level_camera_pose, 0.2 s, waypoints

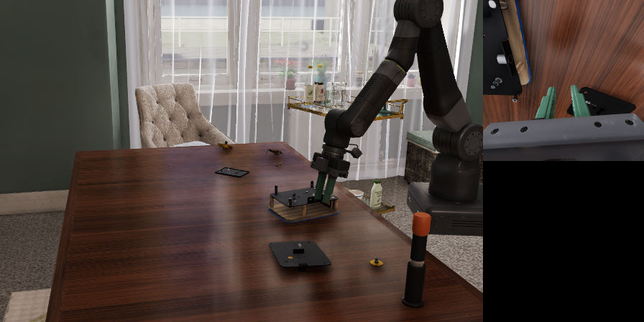R 242 538 1518, -21 97 -13, 55 1 -83, 25. Base. Camera 1403, 0 27 96, 100 -1 0
R560635629479597487555501417025 B500500500

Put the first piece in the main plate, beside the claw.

R565635617480597488555501417026
